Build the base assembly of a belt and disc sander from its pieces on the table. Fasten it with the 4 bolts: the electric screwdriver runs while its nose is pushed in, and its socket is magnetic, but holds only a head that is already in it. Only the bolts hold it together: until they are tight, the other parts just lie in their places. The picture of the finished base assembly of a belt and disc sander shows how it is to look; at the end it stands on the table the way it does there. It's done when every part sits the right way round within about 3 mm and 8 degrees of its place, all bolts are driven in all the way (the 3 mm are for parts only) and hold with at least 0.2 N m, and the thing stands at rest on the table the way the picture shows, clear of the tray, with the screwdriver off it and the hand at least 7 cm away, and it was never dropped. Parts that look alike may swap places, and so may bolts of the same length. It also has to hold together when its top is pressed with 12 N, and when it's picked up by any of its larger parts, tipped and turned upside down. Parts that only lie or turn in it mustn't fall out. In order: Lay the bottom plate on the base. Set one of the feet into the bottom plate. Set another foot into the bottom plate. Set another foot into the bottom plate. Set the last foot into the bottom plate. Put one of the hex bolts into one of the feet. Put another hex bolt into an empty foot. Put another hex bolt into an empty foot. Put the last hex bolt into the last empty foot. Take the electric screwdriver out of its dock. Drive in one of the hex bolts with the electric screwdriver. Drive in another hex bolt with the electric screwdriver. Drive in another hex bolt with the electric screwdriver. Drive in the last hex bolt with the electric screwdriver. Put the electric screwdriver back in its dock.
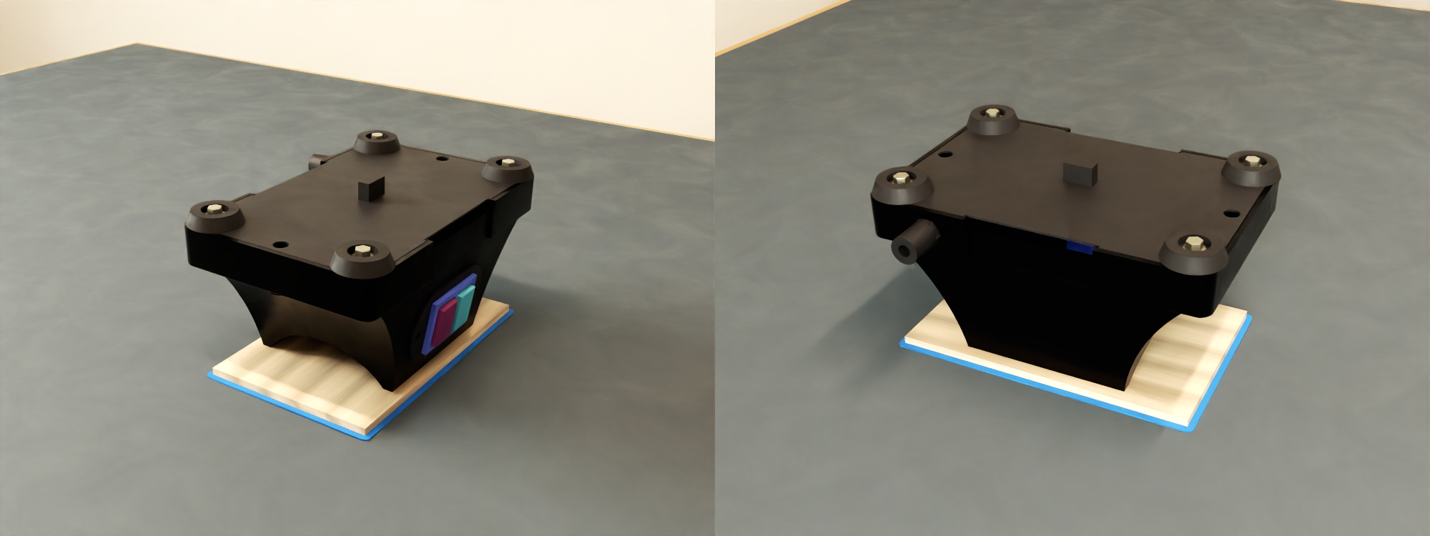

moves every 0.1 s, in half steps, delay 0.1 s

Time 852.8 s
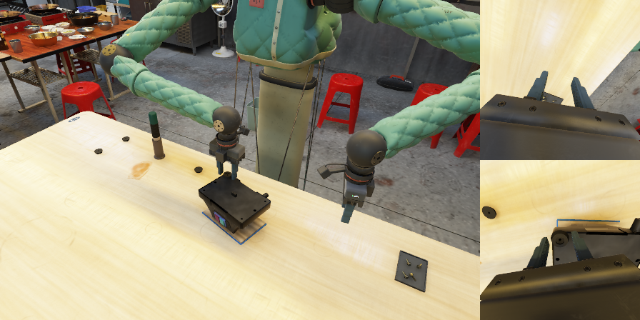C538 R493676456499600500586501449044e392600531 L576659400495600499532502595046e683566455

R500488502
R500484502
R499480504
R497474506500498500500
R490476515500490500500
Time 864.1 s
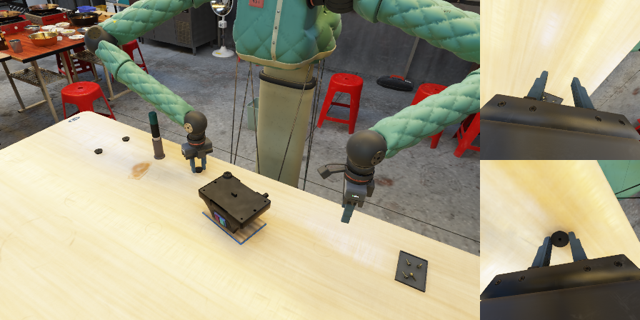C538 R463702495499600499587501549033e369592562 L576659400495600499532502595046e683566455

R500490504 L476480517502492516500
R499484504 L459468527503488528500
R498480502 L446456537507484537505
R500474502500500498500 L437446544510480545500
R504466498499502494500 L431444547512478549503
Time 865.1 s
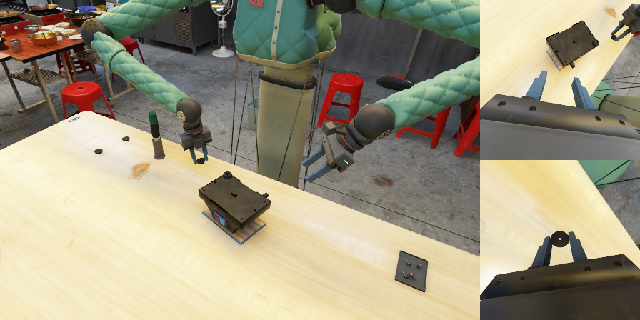C538 R468685489516599497591487538033e366587565 L546635419430571504500494600049e693558464

R539428455503526461500 L434430549522486550503
R540426453505526461500 L435434546524488549500
R539428455507524461500 L441436542524490545500
R533436462508520465500 L448442537521492542500
R530440466508518469500 L454446536519492540500e488550498
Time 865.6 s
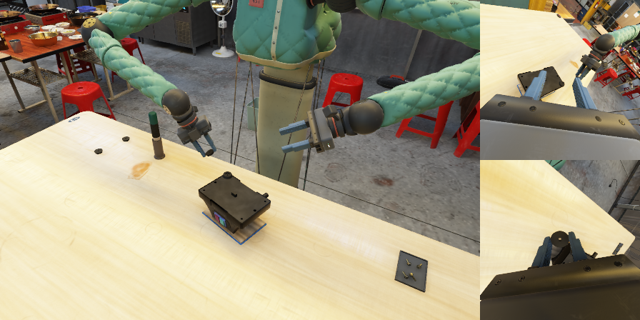C538 R478665476548587495587453515033e365587567 L530617431406534506496472596052e695560466

R532436466510518467500e509512491 L456448536519494538500
R536428463512520464500 L456446534521498536504
R537422459513520462500 L463454529518498532500
R539420457517520458500 L474468521511498523500
R539418455519518457500 L488478514506500513497
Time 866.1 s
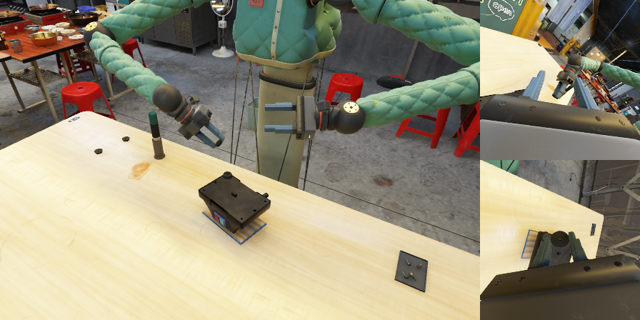C538 R488646464573568493567426493033e367591566 L519605439400502505504455589056e692575468

R539418455519516457500 L495488507503500508500
R537418455519516457500e529540476 L499496504
R535420455521514457500
R535418455523510457500
R533420456523508457500
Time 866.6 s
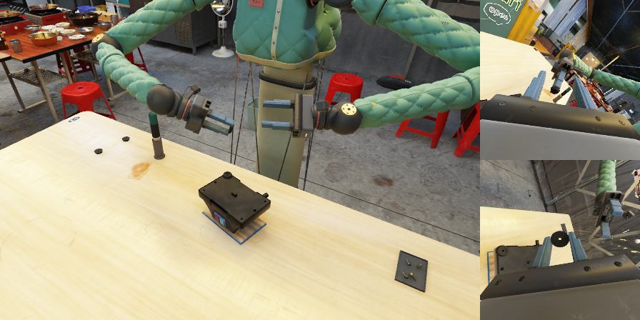C538 R498623451593535491531410469033e373600562 L518603439400498505506454588054e691580469

R531422456523506459500e546546466
R525432461520504463500
R518444469516504470500
R514464482512502480500
R509476491507500489500
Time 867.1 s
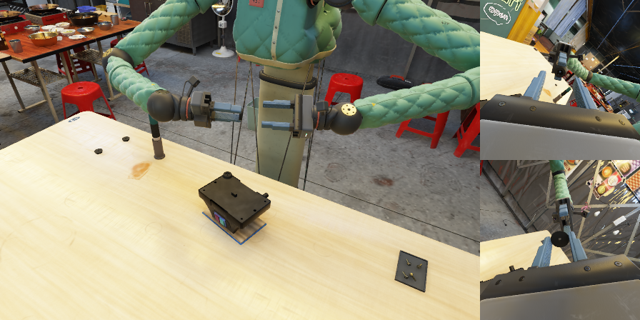C538 R505605440599505490500413451033e383611555 L518603439400498505506454588054e691580469

hold
R500498504500500498500
hold
hold
hold
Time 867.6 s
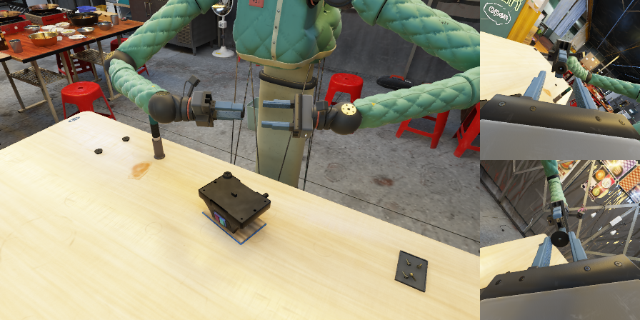C538 R506604439600502491497414449033e385613553 L518603439400498505506454588054e691580469

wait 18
L495496505500500500503
L485496506
R498496502 L469496508500502500494
L455496508
L451496508500502500490
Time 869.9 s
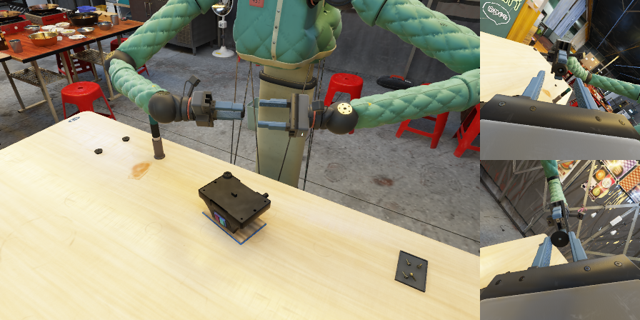C538 R506604439600502491497414449033e385613553 L514603440400498506506453588057e689583467

L459498509
L471496508
L487496506
L495498505
hold
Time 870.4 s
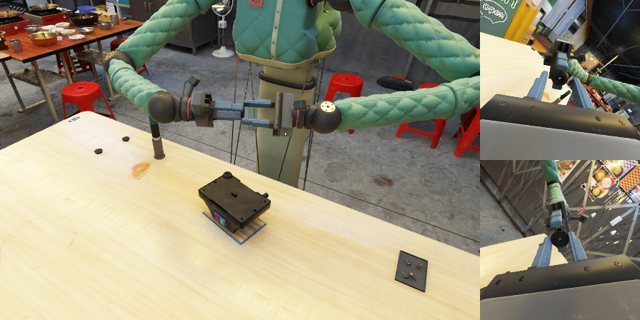C538 R506604438600502491497414449033e385613553 L505603441400498507507453588047e682588462

L498496502
L498496502498500500480
hold
hold
hold
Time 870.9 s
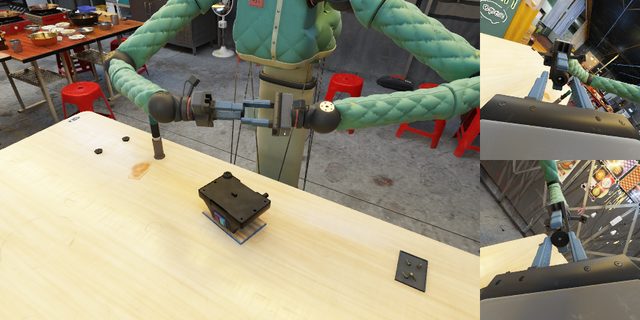C538 R506604439600502491497414449033e385613553 L504603441400497507507454588034e681588461

hold
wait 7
R499498504500500500514
R499498504500500500513
hold
hold
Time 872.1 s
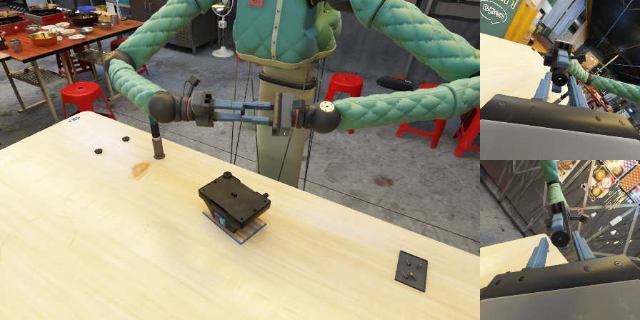C538 R506604439600502491497414449047e385613553 L504603441400497507507454588032e681588461

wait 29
R498496502 L502496504
R494496503 L506496503
R489496505 L512498502
R483498506 L516498502500500498500
R478498505 L522504501499500494500
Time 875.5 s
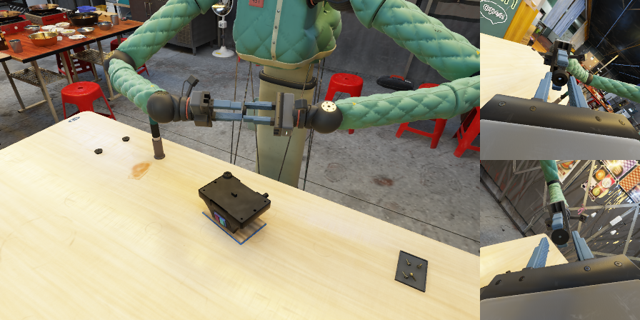C538 R505604439600502491497414449046e385613554 L506602441400497507507454589032e682587462

R474500505500500502500e492490501 L524512499497500490500
R469506510503500508500 L522526497494502483500
R466514514505500511500 L519538494491502473500e501444476
R466518518508500513500 L515540492490502471500
R470516520508502515500 L511536495491500473500e490452471
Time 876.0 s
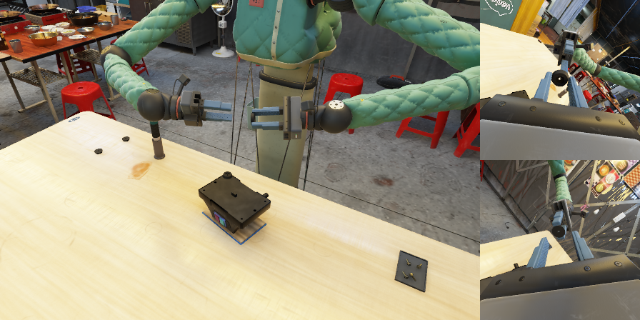C538 R497606440599507491501415447046e380609557 L512609439401511507502457590032e686576461

R474518519508502515500 L512532497491500475500
R476520519508500515500 L512530497493502475500e485466474
R476518519508500517500 L510530497493502475500
R471524524511502521500 L510538497490502471500e479486476
R465530529513504525500 L510542497490504467500
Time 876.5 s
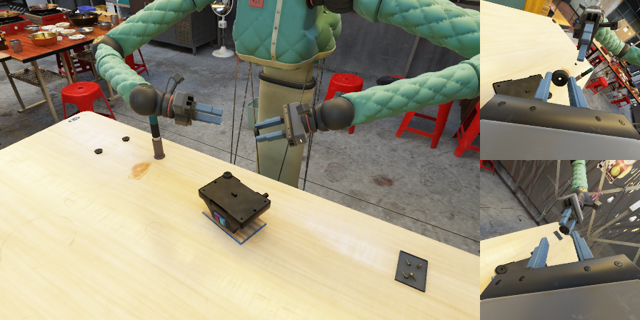C538 R490612445597522491512421440046e373600561 L514619437406534507494465593032e684564455

R462536531513504527500e470442506 L510546497490504465500
R456540534516504532500 L511552495487506461500
R447548541521506540500 L515566492486508451500
R435556546524510545500 L521578487485508443500
R427558547522512550500 L522578481484508439500e431518446
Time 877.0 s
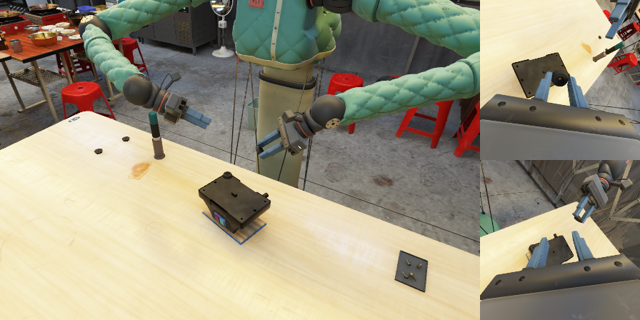C538 R478624454586550492530437428046e363582566 L518634435425566506489479597032e678563449

R426558550520514550500 L522576481484510439500
R426558550520516550500e484428504 L522574483486512437500
R426558550518518550500 L525570487489514441500
R426556550516518550500 L523560487491512447500
R428556549514518551500 L519548494495508456500
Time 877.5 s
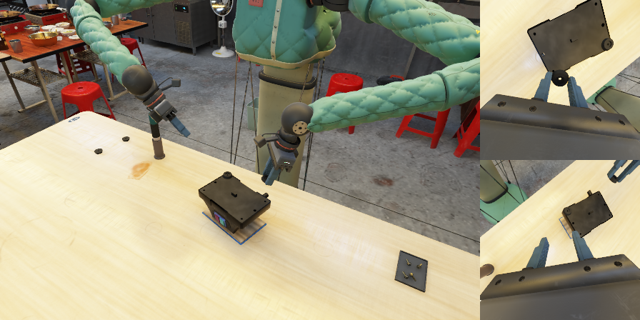C538 R457641466554584495539470413046e357562571 L524656429472596500492498600032e659566436

R426552550512520551500 L512530499496506470500
R431548547510520547500e500476486 L504516501498506482500
R439542542509518543500 L502506504
R452534534506516535500
R467522524503512526500
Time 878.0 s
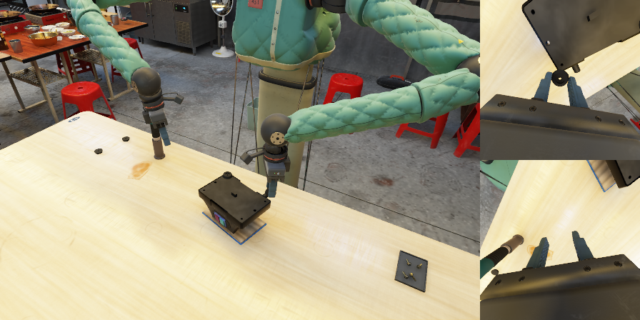C538 R437656479512599499530496405046e355554571 L527664428496600497498503600032e648571430

R482514516502506514500
R493504509501502506500
hold
hold
hold
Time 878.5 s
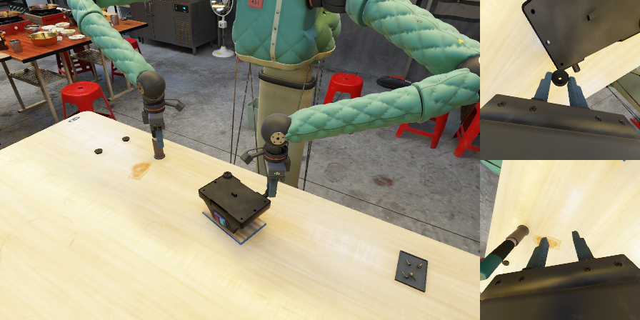C538 R432660483499600500524501403046e356554571 L527664428496600497498502600032e648571430

hold
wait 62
L498500502
L494508503
L488520501
L482530502e467516490
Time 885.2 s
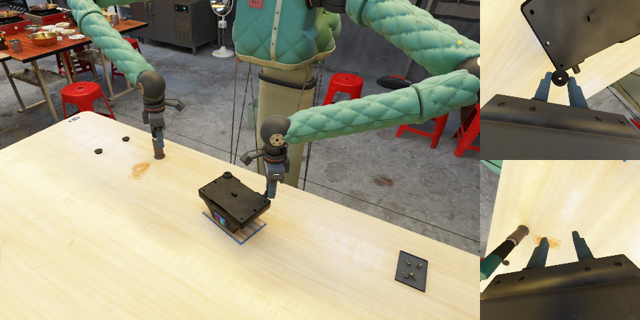C538 R432660483499600500524501403046e356554571 L526666428496600498498502600032e647571430

L482532504
L490524503
L497518504500500502500
L500510502
hold
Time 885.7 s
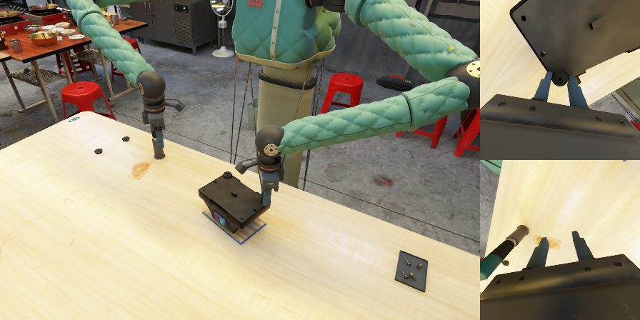C538 R432660482499600500524501403046e356553570 L524674428495600498498502600032e643575429

L500498502
hold
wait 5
L500498502500500500515
L500498502500500500512
hold
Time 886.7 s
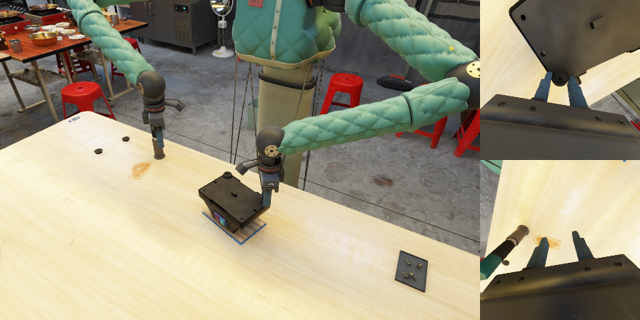C538 R432660483499600500524501403046e356553570 L524674428495600498498502600032e643575429

hold
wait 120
R499494504
R495488509500502500500 L498494502
R488476518500506500500 L498490502
R479458529500512500500 L500484502
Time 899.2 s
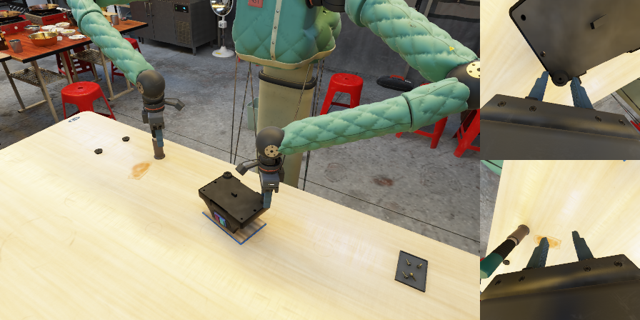C538 R431659483499600501523501403046e355553571 L524674428495600498498502600044e643575429

R469444538500516500504 L502478502
R458438550500518500500 L504472500
R449438559500522500500 L511470495
R449446561500524500500e486472584 L527472489
R448452565500524500500 L546476480
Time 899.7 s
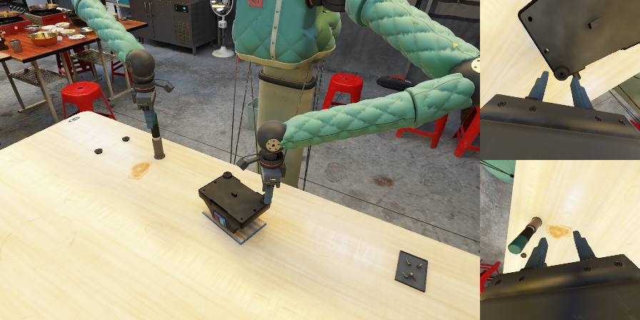C538 R422645494499600500508501400050e351546590 L525668427495600498498502600044e645572430

R444462567502522500500 L565482470
R440474570502522500503 L580486462
R438480568500522500500 L585484457
R434490571500522500500 L585486457
R436502570502522502500 L586488459
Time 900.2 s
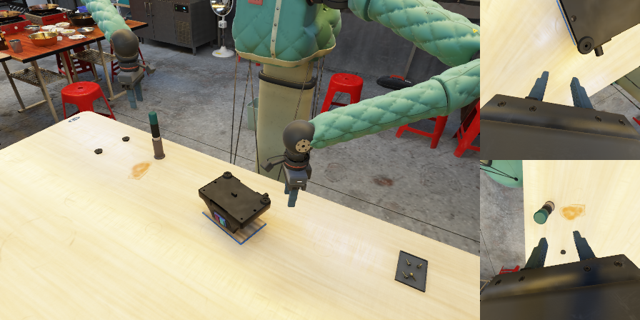C538 R405636513500600501486501401051e350542620 L543663418495600498498502600044e661565436

R437516572502524502500 L587488457
R442530568500524500500 L585488457500500498500
R446544565500524500500 L581488458
R451556559500524500500 L572488463
R456566554500524500503 L559490468
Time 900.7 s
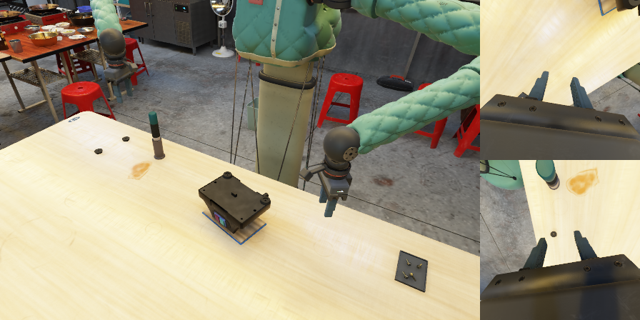C538 R389642532500600501464501407053e354544646 L566661406496600498498502600044e676558446

R464570547500524502500 L538492479
R467574540500524502500 L523494489
R470582538500522500496
R474586537500522500497
R478590533500522500500 L500498502
